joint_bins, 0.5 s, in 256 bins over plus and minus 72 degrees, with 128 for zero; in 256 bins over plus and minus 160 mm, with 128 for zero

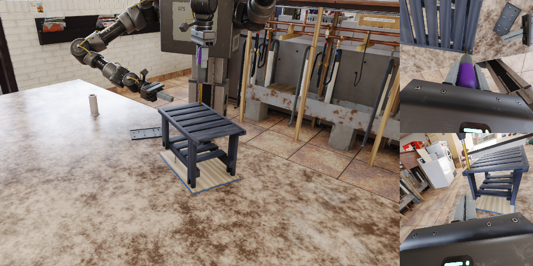R joints 51 45 -104 122 11 0 -134, 365 -16 181, 17 97 -17, 98 -17 -3, 2. L joints 125 22 -108 125 -67 24 -32, 417 141 362, 1 -1 -100, -71 -70 0, 32. Torso joints 782. Base. Camera 1478 517 624, -85 -30 -44, -35 94 3

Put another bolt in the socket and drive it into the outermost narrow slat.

127 124 127 125 133 130 125 0 128 128 128 128 128 128 128 0 128 128 128 128
